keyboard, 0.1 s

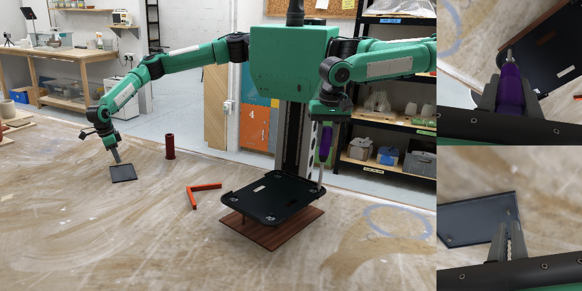R -410 610 1326, 24 97 9, -36 0 93, 6. L 318 384 968, 0 100 5, -100 0 5, 29. Base. Camera 650, 0 38 92, 100 -1 0

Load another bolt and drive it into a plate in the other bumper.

R> f1 z2 L> f1 x29
